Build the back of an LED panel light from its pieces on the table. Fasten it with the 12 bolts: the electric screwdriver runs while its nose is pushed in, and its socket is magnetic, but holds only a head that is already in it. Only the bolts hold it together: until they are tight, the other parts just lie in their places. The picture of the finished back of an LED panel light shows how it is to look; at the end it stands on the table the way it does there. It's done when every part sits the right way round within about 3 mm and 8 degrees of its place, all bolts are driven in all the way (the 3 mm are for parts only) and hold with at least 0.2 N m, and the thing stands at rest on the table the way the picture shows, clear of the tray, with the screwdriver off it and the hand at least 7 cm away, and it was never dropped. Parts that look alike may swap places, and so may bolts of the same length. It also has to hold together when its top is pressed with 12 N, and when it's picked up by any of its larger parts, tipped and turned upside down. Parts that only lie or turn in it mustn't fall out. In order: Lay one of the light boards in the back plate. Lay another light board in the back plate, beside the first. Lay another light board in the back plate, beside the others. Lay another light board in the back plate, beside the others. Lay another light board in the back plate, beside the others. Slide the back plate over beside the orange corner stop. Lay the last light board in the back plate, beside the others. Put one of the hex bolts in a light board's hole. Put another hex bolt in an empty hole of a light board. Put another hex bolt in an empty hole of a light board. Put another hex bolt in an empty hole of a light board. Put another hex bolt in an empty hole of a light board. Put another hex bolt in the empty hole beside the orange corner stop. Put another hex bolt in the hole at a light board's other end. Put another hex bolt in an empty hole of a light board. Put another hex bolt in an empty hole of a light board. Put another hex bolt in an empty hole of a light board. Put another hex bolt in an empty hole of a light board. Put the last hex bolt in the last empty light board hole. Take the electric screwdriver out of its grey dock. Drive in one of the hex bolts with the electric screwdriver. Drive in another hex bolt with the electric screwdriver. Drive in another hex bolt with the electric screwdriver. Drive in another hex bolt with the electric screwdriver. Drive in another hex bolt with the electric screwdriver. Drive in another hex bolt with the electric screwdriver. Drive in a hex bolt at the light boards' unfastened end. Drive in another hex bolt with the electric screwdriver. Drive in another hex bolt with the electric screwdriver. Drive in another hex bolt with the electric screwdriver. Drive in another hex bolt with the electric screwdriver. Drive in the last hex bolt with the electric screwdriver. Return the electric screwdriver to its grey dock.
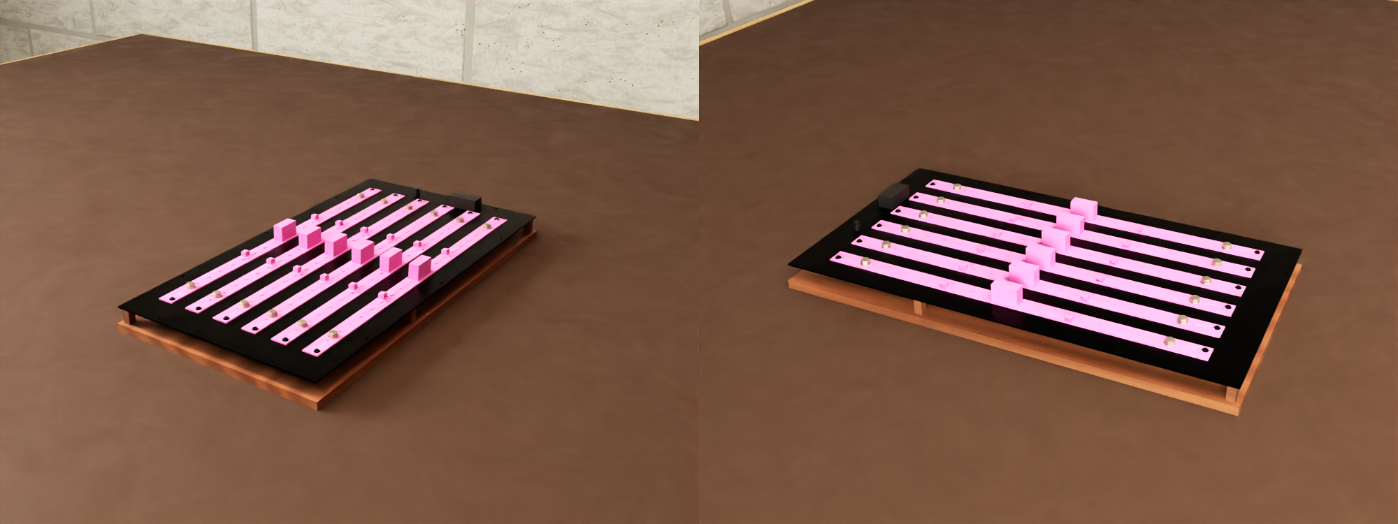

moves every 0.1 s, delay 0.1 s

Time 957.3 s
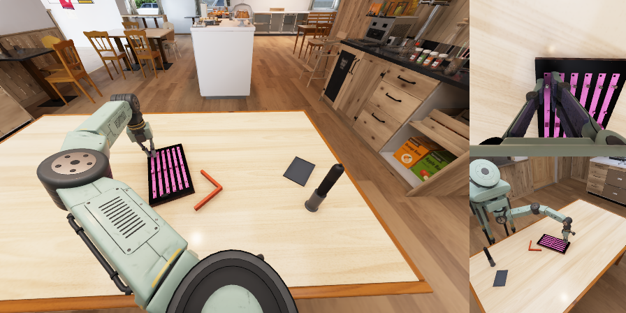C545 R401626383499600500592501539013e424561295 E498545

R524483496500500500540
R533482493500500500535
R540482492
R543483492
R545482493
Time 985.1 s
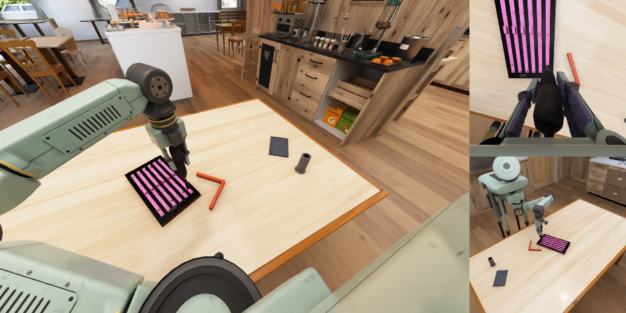C546 R450597335499600501568500573031e403554261 E474545

R500500502
hold
R499500500
hold
R500500499
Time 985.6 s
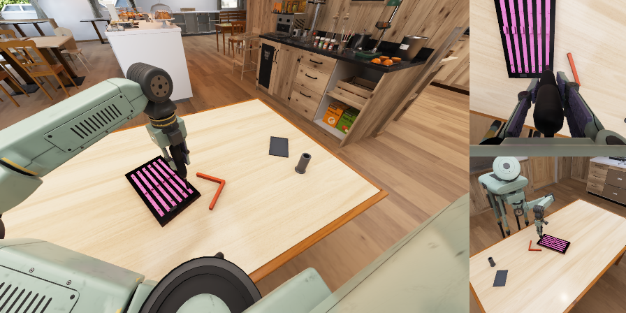C546 R450597336500600500568500573031e403554261 E474545

R500500499
R500500499
hold
hold
hold
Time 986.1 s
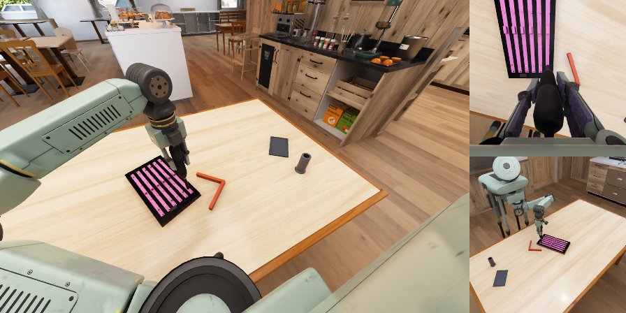C546 R450597336500600501568500573031e403554261 E474545

hold
hold
hold
hold
hold
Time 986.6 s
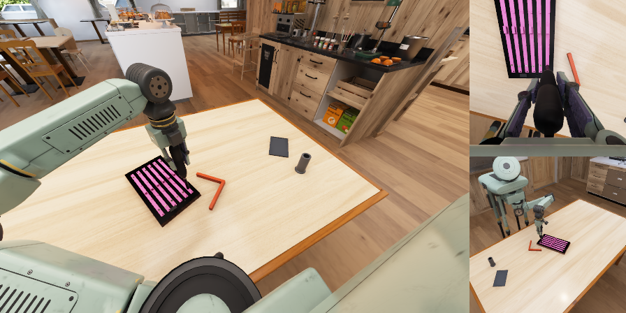C546 R450597336500600501568500573031e403554261 E474545

hold
hold
R500501500
R500502500
R500504500
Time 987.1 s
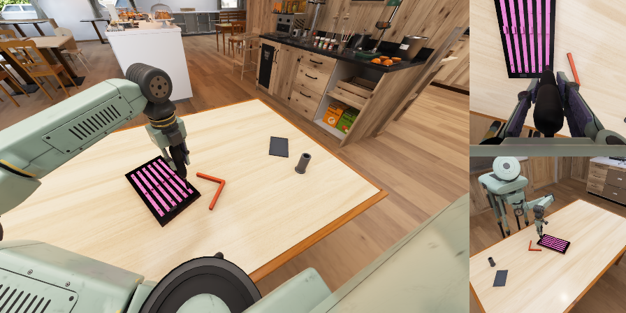C546 R450597336500600501568500573031e403554261 E474545

hold
hold
hold
hold
hold
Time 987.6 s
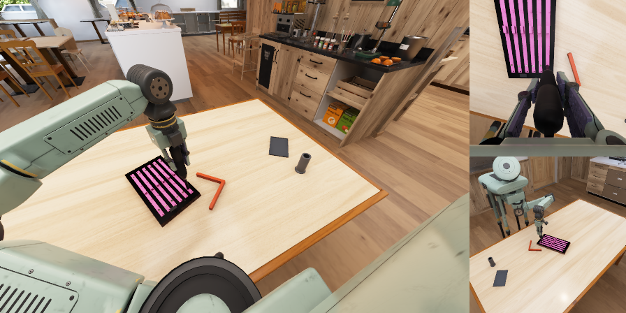C546 R450598336499600500568500573031e403554261 E474545

hold
hold
hold
hold
hold
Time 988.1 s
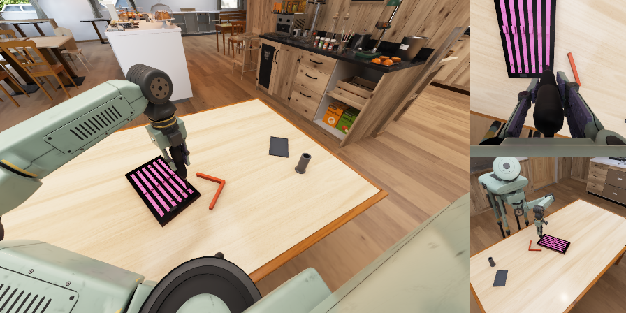C546 R450598336499600500568500573031e403554261 E474545

hold
R500502500
R500504500
R500505500
hold
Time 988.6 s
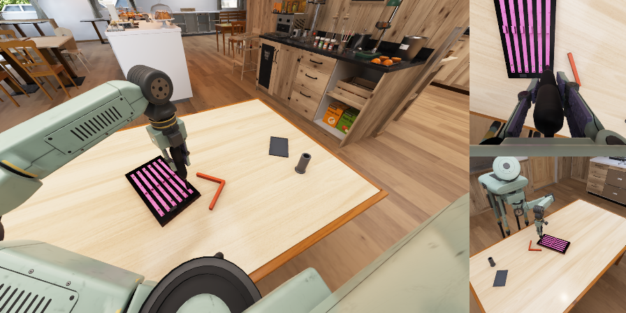C546 R450598336499600500568500573031e403555261 E474545

hold
R500504500
hold
R500504500
hold
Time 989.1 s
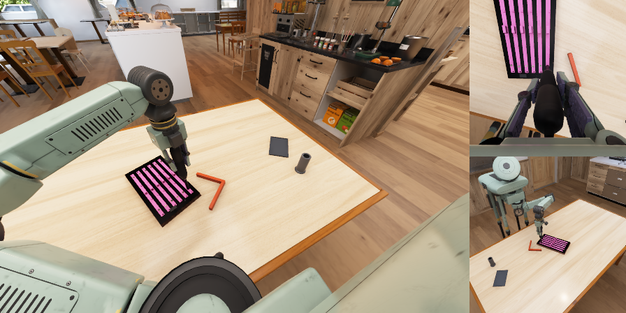C546 R450599336499600500568500573031e403555261 E474545

hold
hold
R500504500
hold
hold
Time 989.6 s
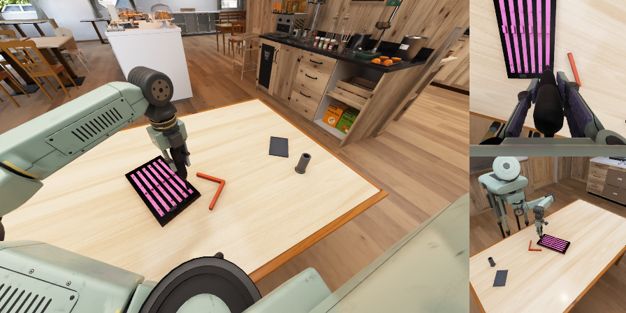C546 R450599336499600500568500573031e403555261 E474545

hold
R500504501
hold
R500504500
hold
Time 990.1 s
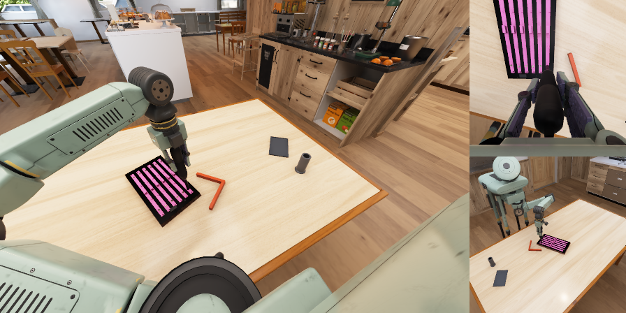C546 R450599336499600500568500573031e403555261 E474545

R500504499
hold
R500504500
hold
hold
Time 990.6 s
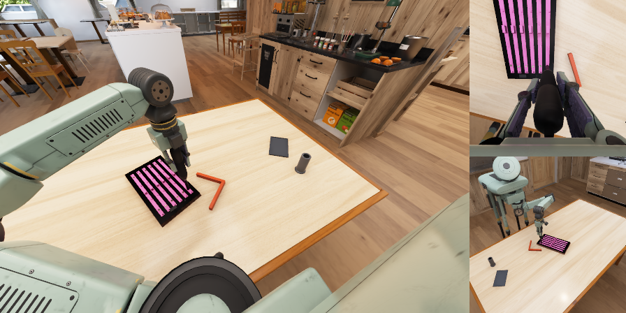C546 R450599336499600500568500573031e403555261 E474545

R500504500
hold
hold
hold
hold
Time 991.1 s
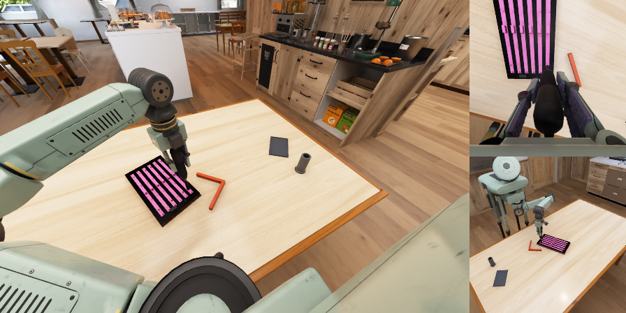C546 R450599336499600500568500573031e403555261 E474545

hold
hold
hold
hold
hold
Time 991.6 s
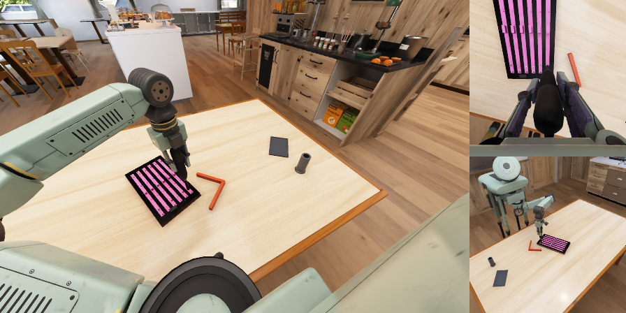C546 R450599336499600500568500573031e403555261 E474545

hold
hold
hold
hold
hold
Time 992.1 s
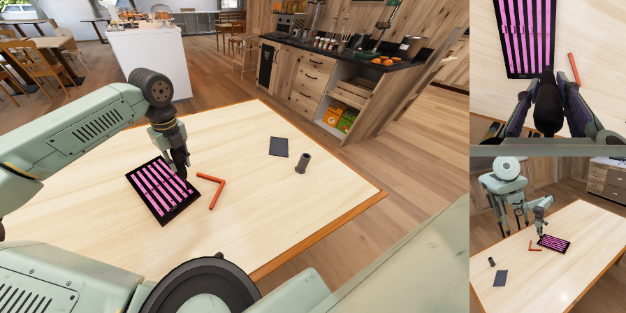C546 R450599336499600500568500573031e403555261 E474545

hold
hold
hold
hold
hold
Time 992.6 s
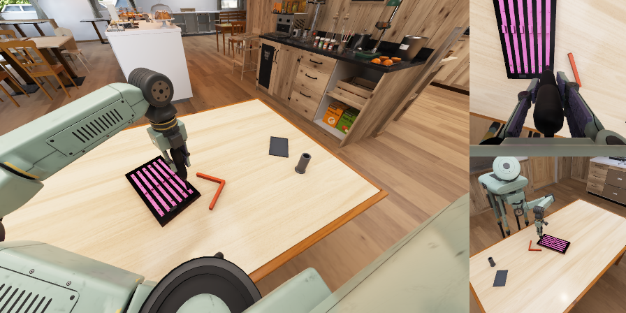C546 R450599336499600500568500573031e403555261 E474545

hold
hold
hold
hold
hold
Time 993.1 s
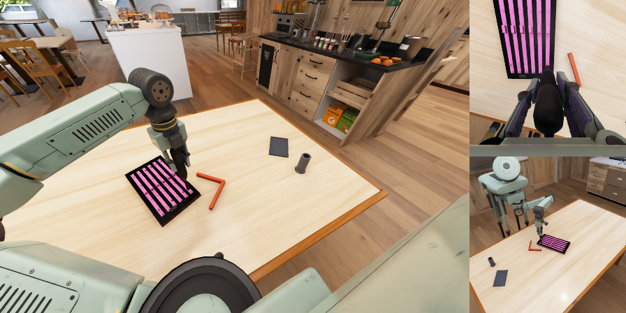C546 R450599336499600500568500573031e403555261 E474545

hold
hold
hold
hold
hold
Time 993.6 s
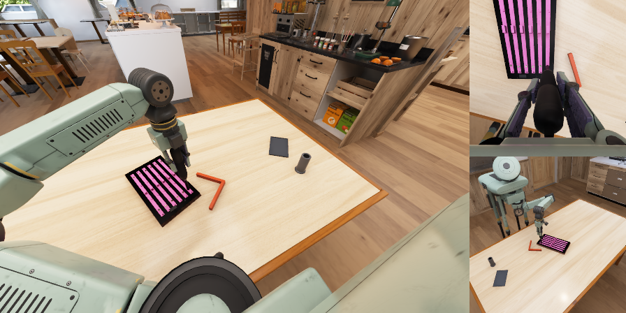C546 R450599336499600500568500573031e403555261 E474545

hold
hold
hold
hold
hold
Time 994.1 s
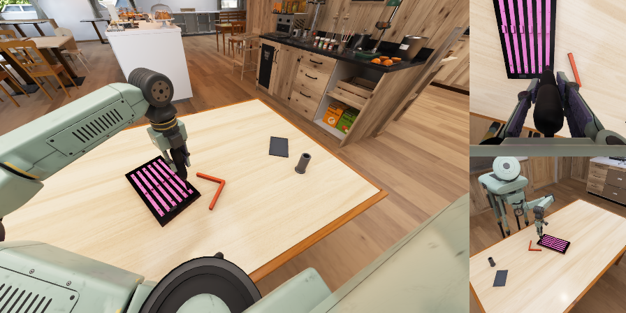C546 R450599336499600500568500573031e403555261 E474545

hold
hold
hold
hold
hold
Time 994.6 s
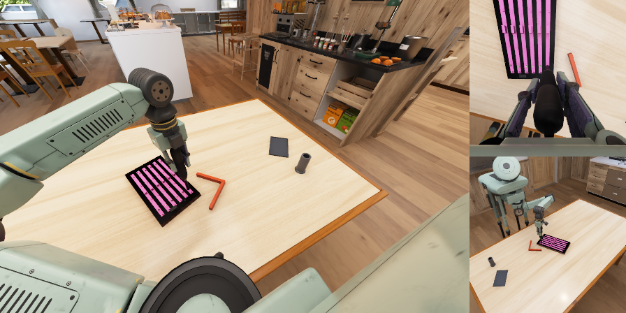C546 R450599336499600500568500573031e403555261 E474545

R500503500
R500502500
R499500498501500498500
R496499495504500496500
R491501489508500492500
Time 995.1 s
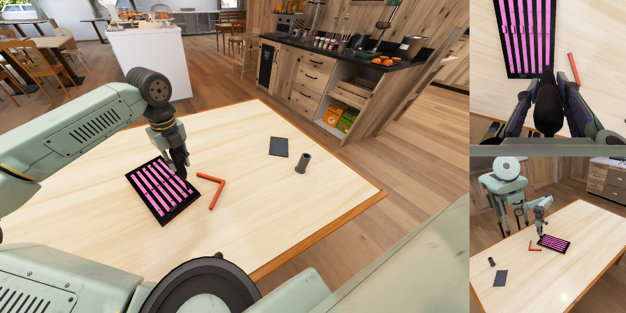C546 R449599334502600503568497573031e402556258 E474545

R486503485511500489500
R484505482513500487500
R483506482513500487500
R484507483513500487500
R487506486510500489500
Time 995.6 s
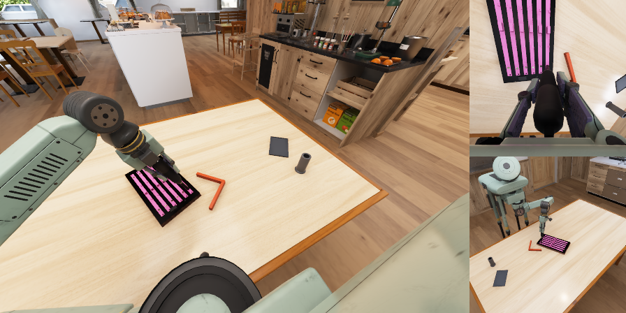C546 R442600326521595524565468569031e398572237 E474545

R493501491506501494500
R499495496500501500500
R506490501493500507500
R512488507488500512500
R517488511484500515500
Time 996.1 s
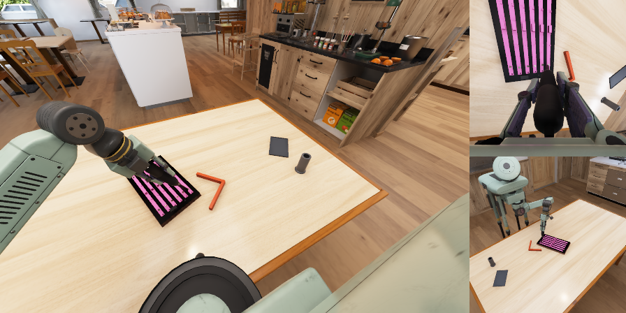C546 R441599324522594525565467569031e398578229 E474545

R518489512483500516500
R516493509487500513500
R512496506492500509500
hold
R501499501499500501500
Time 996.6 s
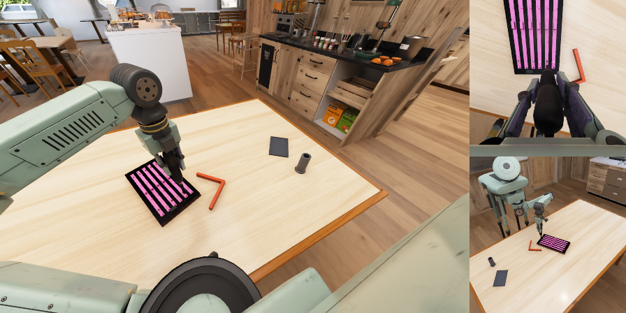C546 R449595329499600502569499573031e402553253 E474545

hold
hold
hold
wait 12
R499499500
R498499502
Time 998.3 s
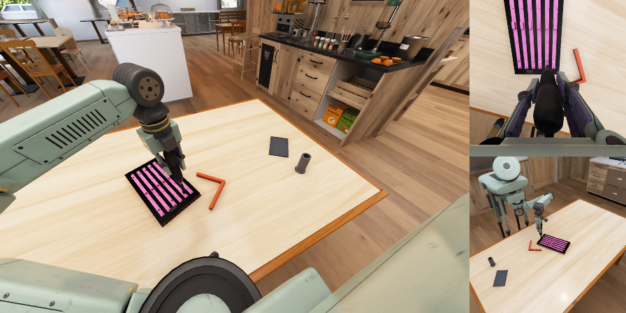C546 R448595329500600502569499573031e402553253 E474545

R496500504
R495501505
R495501505
R496500505
R497499503
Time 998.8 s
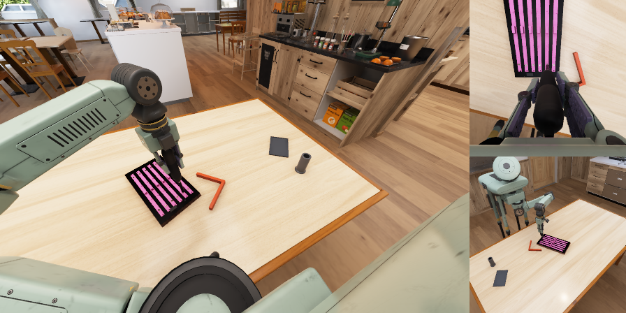C546 R446596331500600501569499573031e402553254 E474545

hold
hold
R500499500
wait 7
R500500499
R501502499
R500502499
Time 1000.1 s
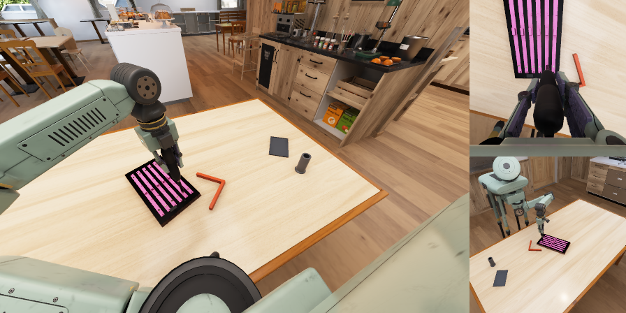C546 R446596331500600502569499573031e402553254 E474545

R500502499
hold
R500500500
hold
hold
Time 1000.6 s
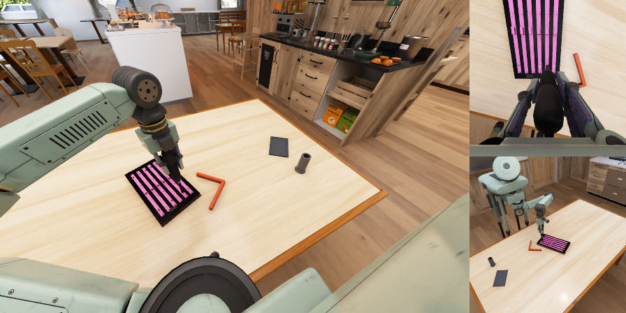C546 R446597331500600502569499573031e402554254 E474545

hold
hold
hold
hold
hold
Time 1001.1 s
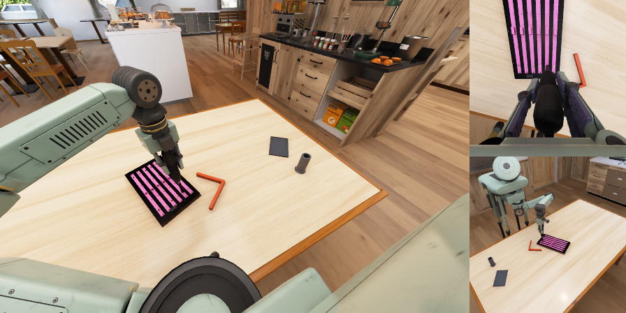C546 R446597331500600502569499573031e402554254 E474545

hold
hold
R500500500
hold
R501500500
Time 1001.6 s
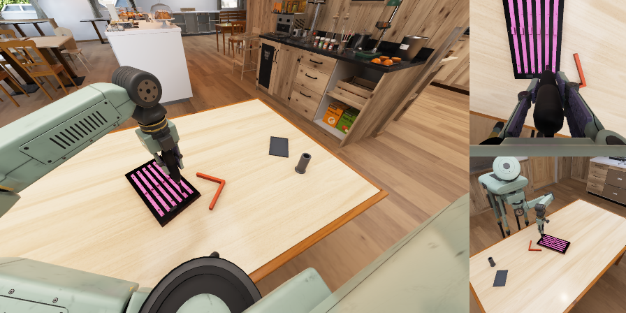C546 R446597331500600502569499573031e402554254 E474545

hold
hold
hold
hold
hold
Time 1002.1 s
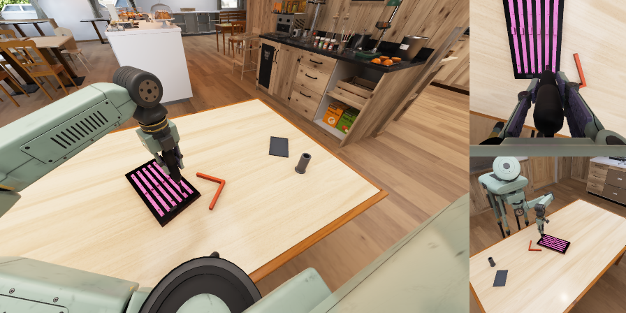C546 R446597331499600502569499573031e402554254 E474545

hold
hold
hold
hold
R500500499
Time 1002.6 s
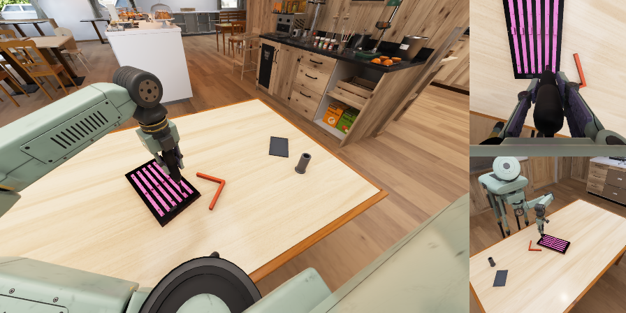C546 R446597331499600502569499573031e402554254 E474545

hold
R500499498
hold
R500500499
hold
